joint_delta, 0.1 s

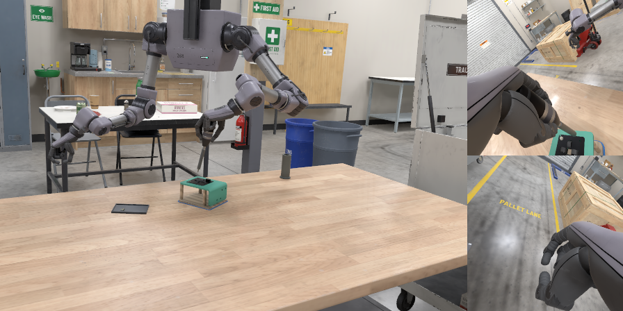R joints 2 6 83 -23 -62 64, 478 -383 33, 7 7 -100, 58 -81 -1, 2, tips 15 34 109, 22 59 110, 5 43 74, -11 40 66, -27 38 59. L joints -2 45 121 83 -70 -39, 422 275 230, 6 -24 -97, -46 85 -24, 25, tips 15 -28 124, 22 -68 125, 5 -68 125, -12 -43 56, -28 -40 51. Torso joints 527. Base. Camera 1878 1077 560, -88 -42 -23, -44 90 6

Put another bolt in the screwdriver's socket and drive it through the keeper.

Rt500500500i500500500m500500500r500500500l500500500 L497491492496499489485t503471489i500515495m499514494r500501501l500501500
